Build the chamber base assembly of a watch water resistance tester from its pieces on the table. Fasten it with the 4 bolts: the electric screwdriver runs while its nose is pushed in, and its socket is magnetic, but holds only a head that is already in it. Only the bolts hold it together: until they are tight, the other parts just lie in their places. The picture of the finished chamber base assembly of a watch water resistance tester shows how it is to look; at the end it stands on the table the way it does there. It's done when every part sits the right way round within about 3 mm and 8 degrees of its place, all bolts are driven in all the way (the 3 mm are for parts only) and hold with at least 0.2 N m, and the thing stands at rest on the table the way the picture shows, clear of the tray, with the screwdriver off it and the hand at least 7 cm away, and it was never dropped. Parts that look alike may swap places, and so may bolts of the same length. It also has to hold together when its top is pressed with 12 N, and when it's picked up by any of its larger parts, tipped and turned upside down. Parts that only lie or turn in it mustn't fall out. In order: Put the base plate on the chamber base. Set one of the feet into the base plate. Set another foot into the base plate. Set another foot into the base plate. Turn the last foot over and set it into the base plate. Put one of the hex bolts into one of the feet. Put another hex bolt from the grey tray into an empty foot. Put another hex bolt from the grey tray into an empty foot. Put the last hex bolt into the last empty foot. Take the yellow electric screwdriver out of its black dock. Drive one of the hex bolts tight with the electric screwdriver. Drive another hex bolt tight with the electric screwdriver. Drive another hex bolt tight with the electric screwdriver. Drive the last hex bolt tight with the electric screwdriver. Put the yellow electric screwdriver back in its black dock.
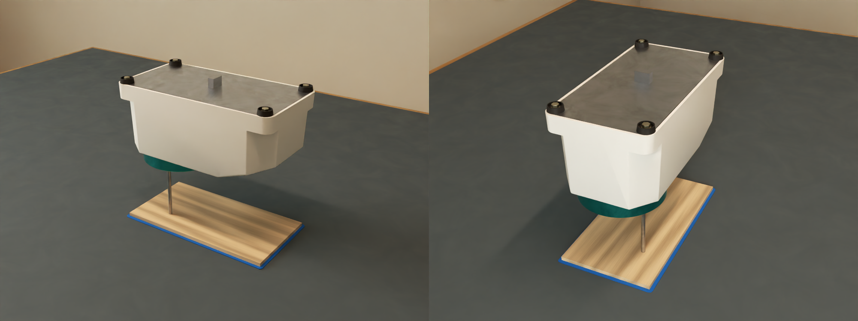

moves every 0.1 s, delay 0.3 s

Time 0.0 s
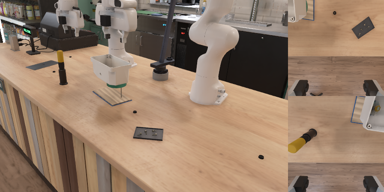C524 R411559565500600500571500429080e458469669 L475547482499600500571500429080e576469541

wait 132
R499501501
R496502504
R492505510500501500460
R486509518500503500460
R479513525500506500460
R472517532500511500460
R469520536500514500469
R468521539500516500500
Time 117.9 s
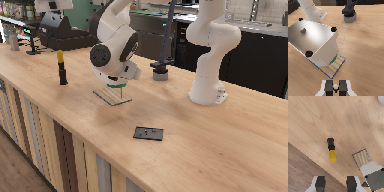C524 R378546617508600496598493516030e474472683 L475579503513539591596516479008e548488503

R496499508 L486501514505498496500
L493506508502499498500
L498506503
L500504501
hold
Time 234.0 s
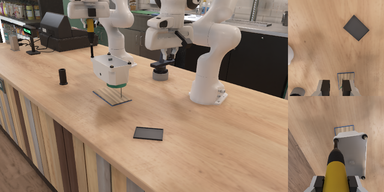C524 R437549560501600499588500548032e465469675 L527562479500600501415500447017e598474568

R500505501
hold
hold
hold
hold
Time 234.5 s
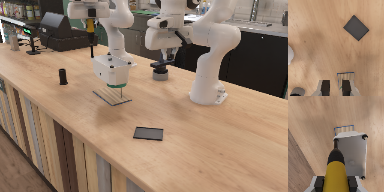C524 R437549560501600499587500548032e464469675 L527562479500600501415500447017e598474568

R500505501
hold
hold
hold
hold
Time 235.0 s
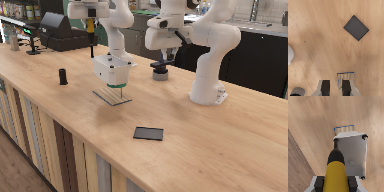C524 R437549560501600499588500548032e464469675 L527562479500600501415500447017e598474568

hold
Re494499500
hold
hold
hold
hold
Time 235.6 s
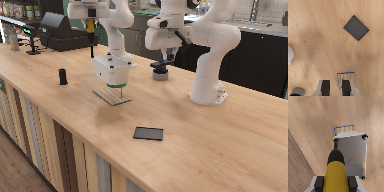C524 R437549560501600499588500548032e463469675 L527562479500600501415500447017e598474568

hold
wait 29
R500501501
R500496500
R504488503
R509479507
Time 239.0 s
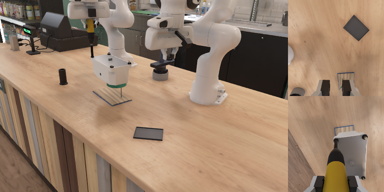C524 R437548560501600499588500548032e463469675 L527562479500600501415500447017e598474568

R520472515
R528474521
R532480525
R531487525
R526497520
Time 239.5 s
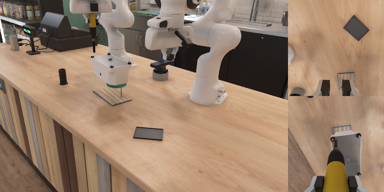C524 R444539566501600499588500548032e467471684 L527562479500600501415500447017e598474568

R519504514
R511508507
R505508502
R501505500
hold
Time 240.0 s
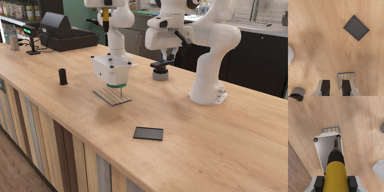C524 R455538575500600500588500548032e471474694 L527562479500600501415500447017e598474568

hold
hold
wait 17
R500504500
R500510500
R500513500
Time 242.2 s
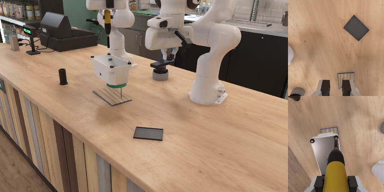C524 R456540575501600500588500548032e471474694 L527562479500600501415500447017e598474568

R500511499
R500507499
R500505500
R500502500
R500501500
